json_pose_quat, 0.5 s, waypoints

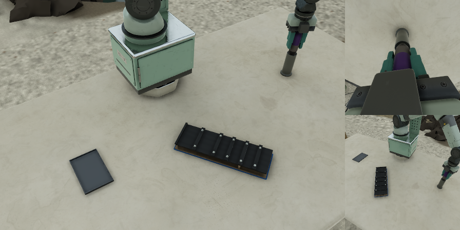R 256 497 144, 0 0 -100, -54 -84 0, 33. Camera 944 -500 898, -59 36 -72, 53 85 -1
{"arm": {"position": [0.256, 0.497, 0.144], "rotation": [0.001, 0.960, -0.280, 0.002], "gripper": 0.033}}

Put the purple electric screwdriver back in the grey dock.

{"arm": {"position": [0.255, 0.496, 0.146], "rotation": [0.003, 0.960, -0.280, 0.001], "gripper": 0.058}}
